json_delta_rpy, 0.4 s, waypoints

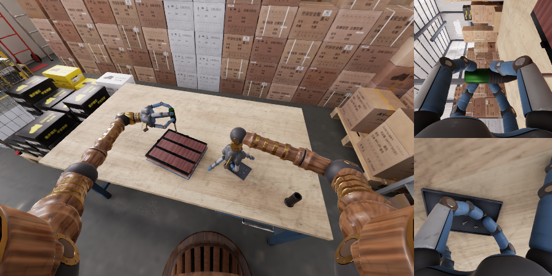R 587 -151 2, 0 0 -100, 96 26 0, 8, tips 0 -14 162, 145 0 159, 0 14 162, -145 0 158. L 815 220 219, 17 -99 -1, -69 -11 -71, 43, tips 0 33 177, 32 1 177, -2 -30 177, -31 -1 177. Base. Head 0 50. Camera 114 1 835, 64 0 -77, 0 -100 0

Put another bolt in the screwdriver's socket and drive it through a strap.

{"right": {"position": {"x": -0.2, "y": -0.2, "z": -2.2}, "rotation": {"roll": 0.0, "pitch": 0.1, "yaw": -0.1}, "grip": 0.00, "thumb": {"thumb_x": 0.0, "thumb_y": 6.9, "thumb_z": 0.9}, "index": {"index_x": 1.9, "index_y": 0.0, "index_z": -1.4}, "middle": {"middle_x": 0.0, "middle_y": -6.6, "middle_z": 1.0}, "ring": {"ring_x": 0.0, "ring_y": 0.0, "ring_z": 0.2}}, "left": {"position": {"x": 0.3, "y": -0.1, "z": 0.6}, "grip": 0.15, "thumb": {"thumb_x": -3.0, "thumb_y": -24.0, "thumb_z": -12.9}, "index": {"index_x": -32.0, "index_y": -19.0, "index_z": -19.0}, "middle": {"middle_x": 19.0, "middle_y": 32.8, "middle_z": -20.9}, "ring": {"ring_x": 32.8, "ring_y": 18.1, "ring_z": -20.9}}, "head": {"pan": -0.2, "tilt": 0.1}}
